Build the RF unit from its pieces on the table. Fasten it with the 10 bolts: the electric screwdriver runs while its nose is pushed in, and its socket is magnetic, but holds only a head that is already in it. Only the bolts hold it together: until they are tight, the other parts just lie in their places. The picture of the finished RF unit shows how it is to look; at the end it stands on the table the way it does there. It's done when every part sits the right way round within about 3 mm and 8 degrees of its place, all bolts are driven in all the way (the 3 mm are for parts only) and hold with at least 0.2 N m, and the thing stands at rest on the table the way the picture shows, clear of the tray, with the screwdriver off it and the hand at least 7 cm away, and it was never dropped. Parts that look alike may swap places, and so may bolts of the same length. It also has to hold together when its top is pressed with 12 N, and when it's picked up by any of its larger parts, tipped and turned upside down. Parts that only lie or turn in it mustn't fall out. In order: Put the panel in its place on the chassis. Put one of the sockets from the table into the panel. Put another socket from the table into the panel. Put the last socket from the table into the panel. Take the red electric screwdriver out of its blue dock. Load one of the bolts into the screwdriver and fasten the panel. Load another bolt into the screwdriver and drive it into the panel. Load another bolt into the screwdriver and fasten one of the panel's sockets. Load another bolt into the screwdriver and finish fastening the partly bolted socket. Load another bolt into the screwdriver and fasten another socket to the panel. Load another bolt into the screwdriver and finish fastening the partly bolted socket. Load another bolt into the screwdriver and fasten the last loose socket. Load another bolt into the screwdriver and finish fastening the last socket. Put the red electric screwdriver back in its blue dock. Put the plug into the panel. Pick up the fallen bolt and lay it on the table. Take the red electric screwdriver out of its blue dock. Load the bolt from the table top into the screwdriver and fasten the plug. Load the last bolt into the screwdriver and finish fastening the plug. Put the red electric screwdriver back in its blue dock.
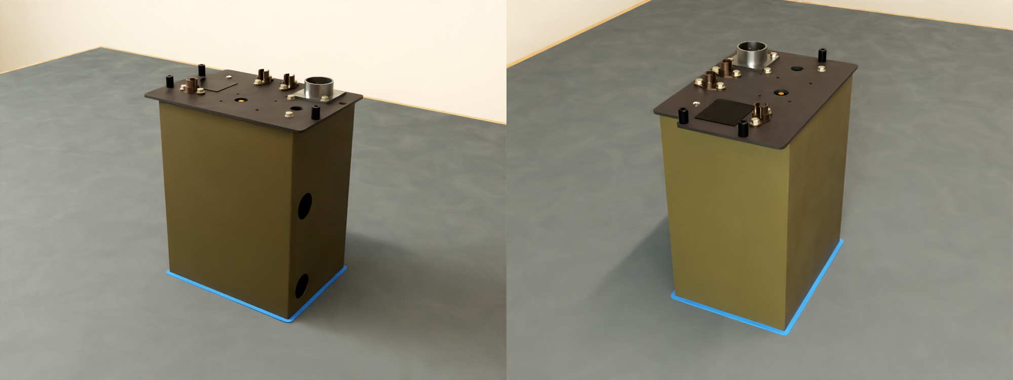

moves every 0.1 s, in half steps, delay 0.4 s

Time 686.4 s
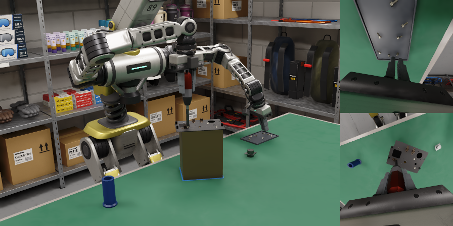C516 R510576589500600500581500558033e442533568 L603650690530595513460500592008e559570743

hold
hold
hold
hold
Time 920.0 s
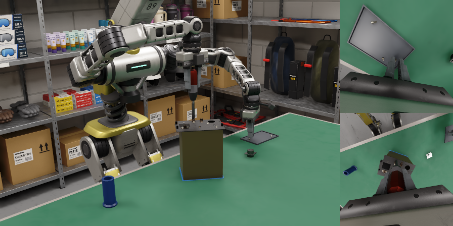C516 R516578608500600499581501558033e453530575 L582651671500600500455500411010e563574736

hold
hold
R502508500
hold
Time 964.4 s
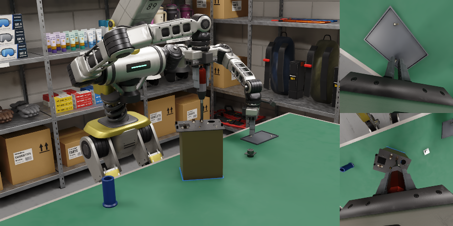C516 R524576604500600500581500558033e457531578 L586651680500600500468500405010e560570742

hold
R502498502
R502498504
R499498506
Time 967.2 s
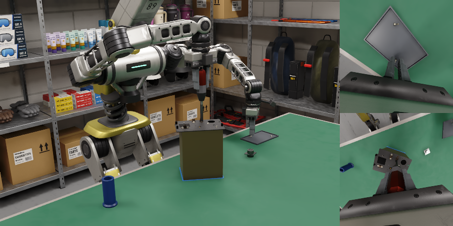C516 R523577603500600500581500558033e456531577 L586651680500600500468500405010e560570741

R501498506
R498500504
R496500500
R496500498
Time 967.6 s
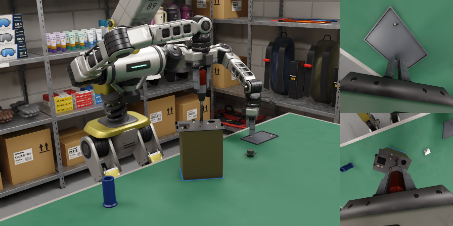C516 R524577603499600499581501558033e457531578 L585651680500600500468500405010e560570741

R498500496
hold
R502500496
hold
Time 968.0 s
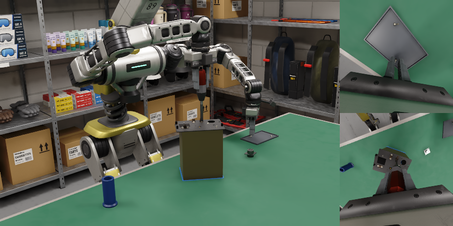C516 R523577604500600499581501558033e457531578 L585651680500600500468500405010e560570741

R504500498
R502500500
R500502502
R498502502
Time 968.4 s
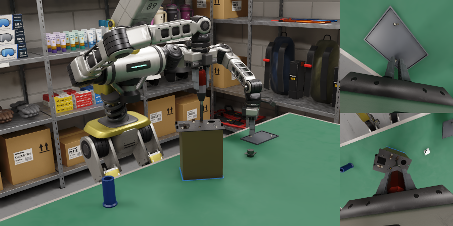C516 R523577603500600500581500558033e456531577 L585651680500600500468500405010e560570741

hold
hold
hold
hold
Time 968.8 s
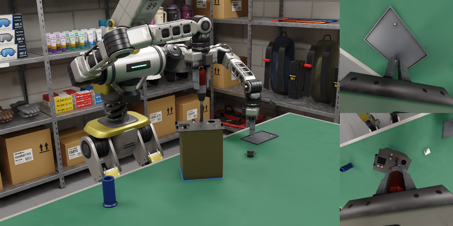C516 R523577603500600500581500558033e457531577 L585651680500600500468500405010e560570741

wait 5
R500504500
R500506502
R500508502
R500508502
R500508500
hold
hold
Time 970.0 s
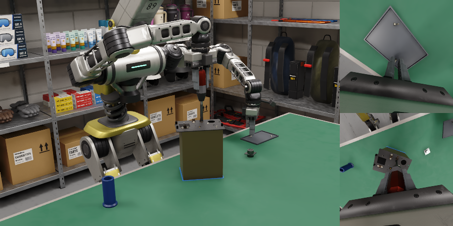C516 R523577603500600499581500558033e457531577 L585651680500600500468500405010e560570741

R498508498
hold
hold
R500508500
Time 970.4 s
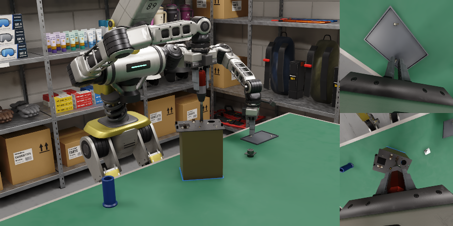C516 R523578603500600499581500558033e457532577 L585651680500600500468500405010e560570741

hold
hold
hold
hold
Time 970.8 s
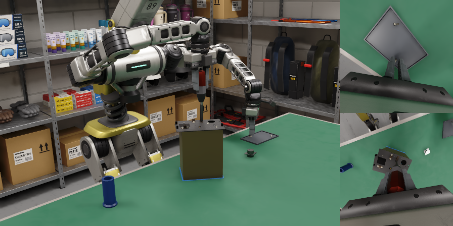C516 R523578603501600500581500558033e456532577 L585651680500600500468500405010e560570741

R500506500
hold
hold
R500508500
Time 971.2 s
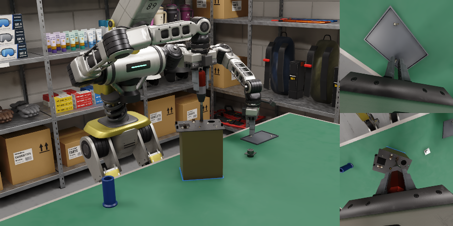C516 R523578603501600499581500558033e456532577 L585651680500600500468500405010e560570741

hold
R500510500
hold
hold
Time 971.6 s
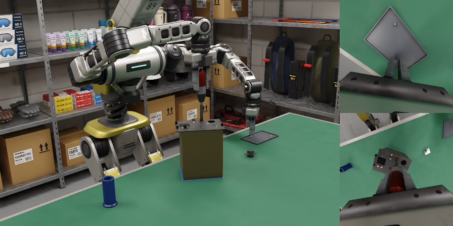C516 R523578603501600499581500558033e456532577 L585651680500600500468500405010e560570741

R500510500
hold
R500510498
R500510500
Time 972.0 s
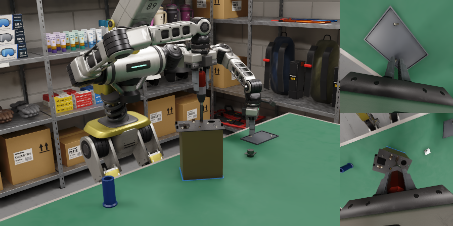C516 R523578603501600499581500558033e456532577 L585651680500600500468500405010e560570741

hold
hold
hold
hold
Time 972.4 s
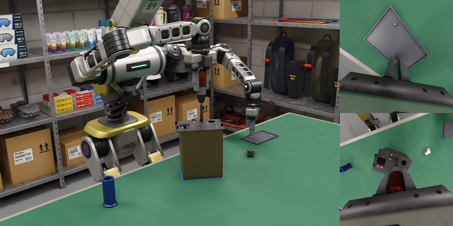C516 R523579603501600499581500558033e456532577 L585651680500600500468500405010e560570741

hold
hold
hold
hold
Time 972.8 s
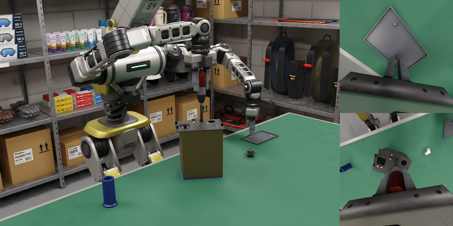C516 R523579603501600499581500558033e456532577 L585651680500600500468500405010e560570741

hold
hold
hold
hold
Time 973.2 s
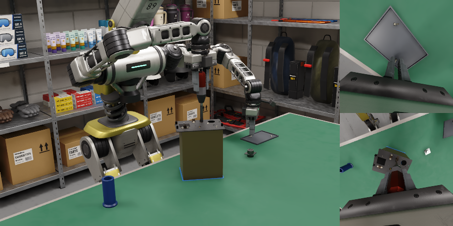C516 R523579603500600499581500558033e456532577 L585651680500600500468500405010e560570741

hold
hold
hold
hold
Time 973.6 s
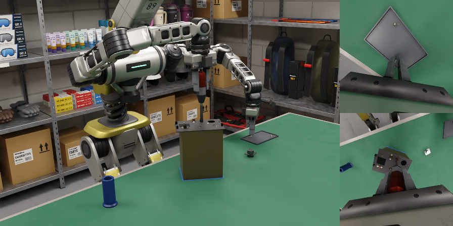C516 R523579603501600499581500558033e456532577 L585651680500600500468500405010e560570741

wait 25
L500504500
R500504500 L498506500
R500500500 L498510500
R498496500 L500512498
R498492500 L502514498
R500486500 L502510500
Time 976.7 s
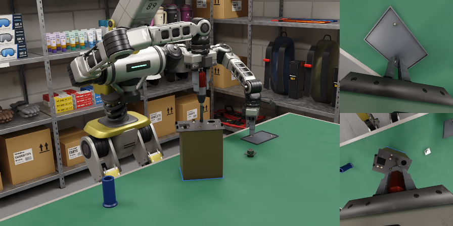C516 R523579603501600499581500558033e456532577 L585651680500600500468500405010e560570741

R500476500 L500506500
R500468500
R500472500
R500476500
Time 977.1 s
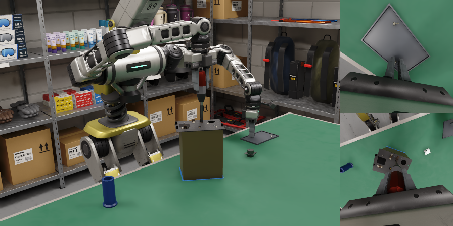C516 R523578603500600499581500558033e456532577 L585654679500600500468500405010e560571741

R500484500
hold
hold
hold
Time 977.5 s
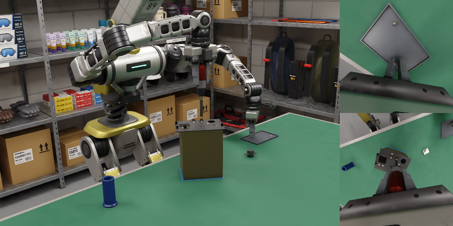C516 R523572603500600500581500558033e456530578 L585654679500600500468500405010e561571741

hold
hold
hold
L500500500500500498490
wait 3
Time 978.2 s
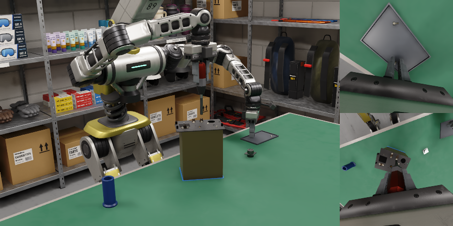C516 R523571603500600500581500558033e457529579 L585654679500600500468500405010e561571741

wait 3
L502496500
L502492500
L507490493
L510490483
L512496481
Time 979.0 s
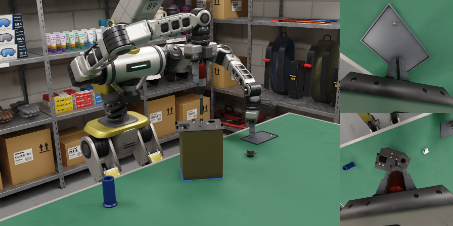C516 R523571603500600500581500558033e457529579 L585654679501600500468500405006e561571741

L510506485
L507510491
L502510498
L498508500
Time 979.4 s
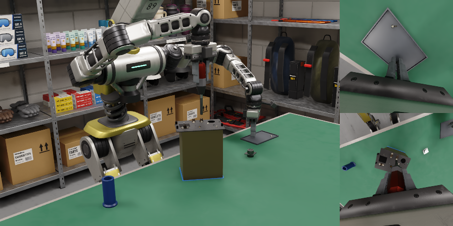C516 R523571603500600499581500558033e457529579 L587652678501600500468500405006e561572740

hold
hold
hold
hold
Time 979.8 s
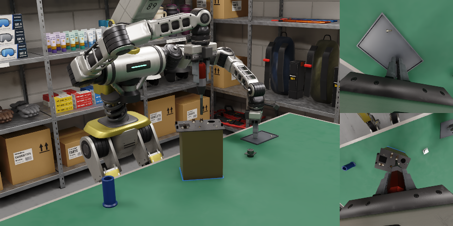C516 R523571603500600500581500558033e457529579 L588654676501600500468500405006e562574738

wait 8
L500500502500500500509
hold
L500500500500500500514
L500500498500500500504
L500500500500500500492
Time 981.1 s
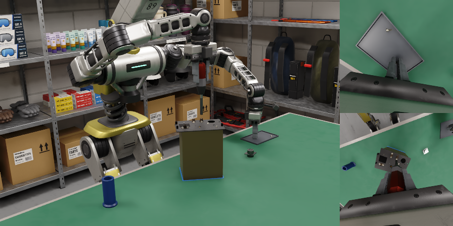C516 R523571603500600500581500558033e456529579 L588654676501600500468500405006e562574738

hold
hold
L500498500
L500496500500500500497
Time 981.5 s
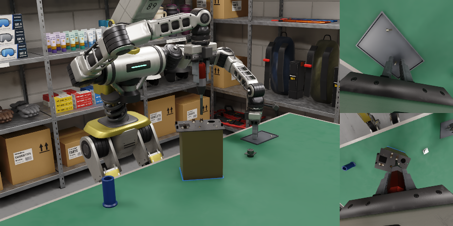C516 R523571603500600500581500558033e457529579 L588654676501600500468500405010e562574738

L498490502
L494488503
L491488505
L489490505
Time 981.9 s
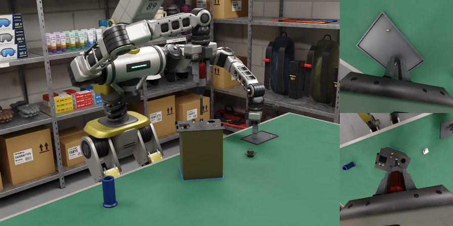C516 R523571603500600500581500558033e457529579 L588654676501600500468500405012e562574738

L487494506
L486496504
L488498503
L492498503
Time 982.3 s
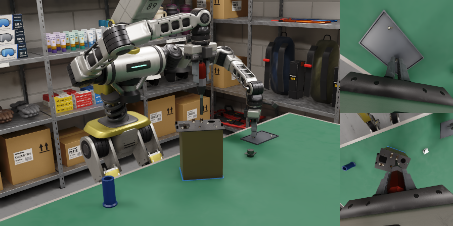C516 R523571603500600500581500558033e457529579 L587652677501600500468500405009e562572739

hold
hold
hold
hold
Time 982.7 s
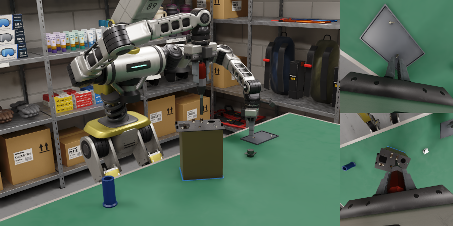C516 R523571603500600500581500558033e457529579 L584651677501600500468500405009e561571740

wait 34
L500504498
L500510498500502500500
L500514500
L500514500500502500500
L500512500
L500508498
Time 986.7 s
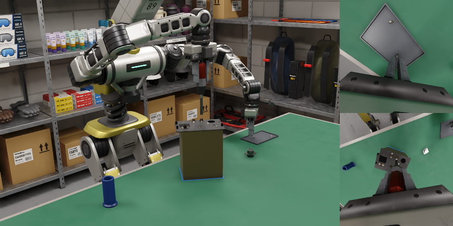C516 R523571603500600500581500558033e457529579 L584651677501600500468500405009e561571740

L498504498
L498502500
hold
hold
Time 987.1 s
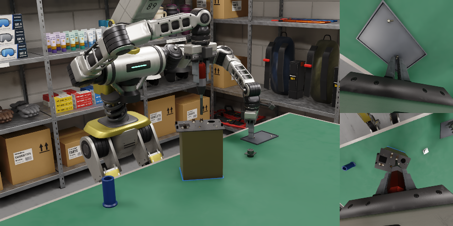C516 R523571603500600500581500558033e457529579 L584654677500600500467500406009e561572740

hold
hold
hold
L500500500500500500491
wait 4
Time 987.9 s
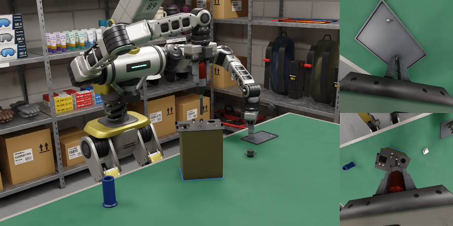C516 R523571603500600500581500558033e456529579 L584655677500600500467500406009e561572740

L500498500
L500494500
L500486500
L500482500
L500484500
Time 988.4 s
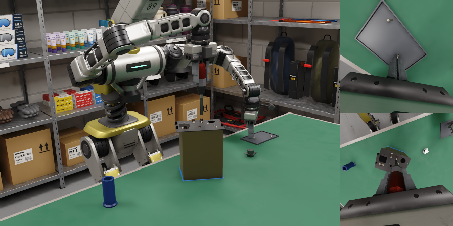C516 R523571603500600500581500558033e457529579 L584655677500600500467500406002e561572740

L502488500
hold
L500498502
hold
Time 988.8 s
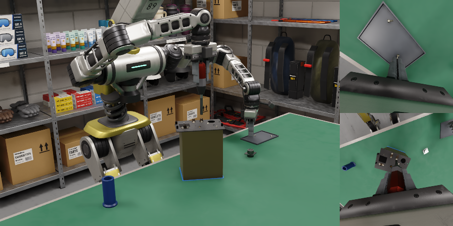C516 R523571603500600500581500558033e457529579 L584652677501600500467500406002e561572740

hold
hold
hold
hold
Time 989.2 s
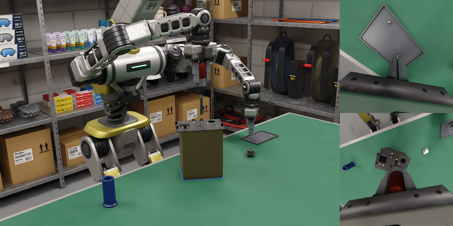C516 R523571603500600500581500558033e457529579 L584651677501600500467500406002e561571741

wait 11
R500496502 L500498498
R501492508 L498490498498504502500
R502486518 L493482495496508504500
R501480530 L484476486493518507500
R503480542 L473472475485530512500
R504488556 L462468468480542518500
R506498566e518486530 L451466461472552521500
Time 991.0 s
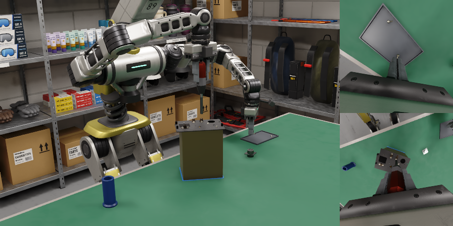C516 R524570604500600500581500558033e457529579 L584649677499600499465499406002e561571741

R506514568 L442466454464562522500
R505528560 L438468451460566521500
R505536546 L436468449454566519500
R503534530 L436464449450566518500
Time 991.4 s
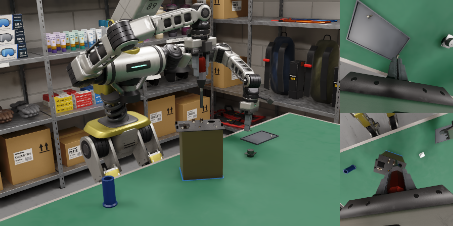C516 R524567614500600499581500558033e460527584 L577643671487599489444484419002e560569742

R502526520 L434464451445562512500
R503516512 L434464451441558511500
L436462449436556507500
L438462449434552506500e508508485
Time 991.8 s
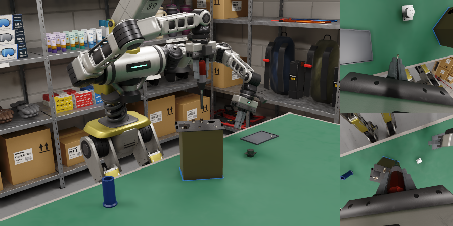C516 R526574626500600499581500558033e464527588 L564636661464589471419455463002e560569742

L438464449430546502500
L440464450428542500500
L440466454427536498500
R500498500 L445466456429530498500
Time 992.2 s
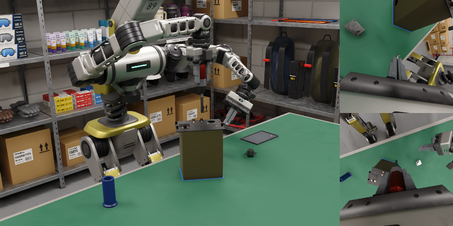C516 R526577628500600499581500558033e465528589 L550628650442569456419446523002e561571741

L449472460437524497500
L456478465449518498500e509528475
L463486472466512498500
L469490477478506499500
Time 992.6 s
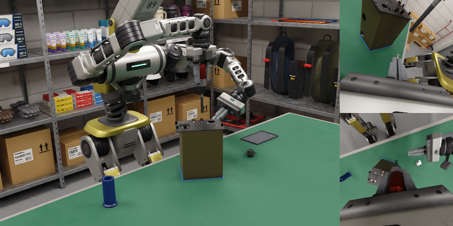C516 R526577628500600499581500558033e466528589 L537620639428542446432471568002e562575737

L476498485488502499500
L483504490
L491502493
L496500496
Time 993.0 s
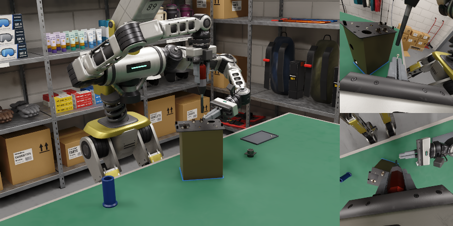C516 R526577628500600500581500558033e465529589 L528616632421525444441497581002e564581732

hold
hold
hold
hold
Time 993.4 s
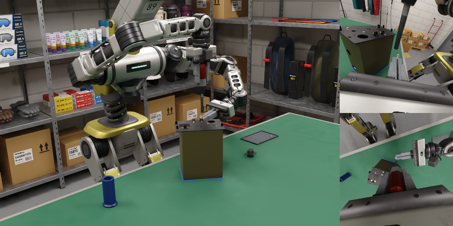C516 R526577628500600499581500558033e465529589 L525616630421523443442500581002e564583730

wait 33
R498502502
R495506507
R493512509
R493516509
R494516505 L500498500
R496512502
R498506500
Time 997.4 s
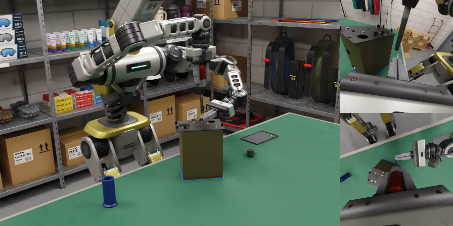C516 R525578629500600499581500558033e465529589 L525617630421523443442500581002e564583730

R500504498
R502504498
R502504500
R500504502
